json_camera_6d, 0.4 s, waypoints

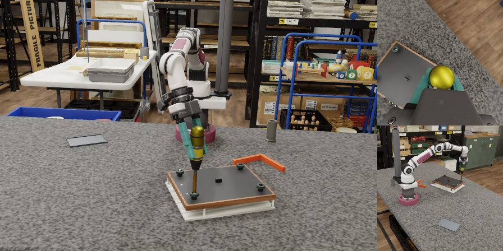R 24 71 1068, 28 96 -2, -73 20 -66, 36. Camera 608, 4 -94 -33
{"arm": {"position": [0.024, 0.071, 1.068], "rotation": [0.627, -0.195, -0.755, -0.729, 0.196, -0.656], "gripper": 0.036}}

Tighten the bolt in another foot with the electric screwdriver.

{"arm": {"position": [0.024, 0.072, 1.069], "rotation": [0.626, -0.195, -0.755, -0.729, 0.196, -0.656], "gripper": 0.000}}
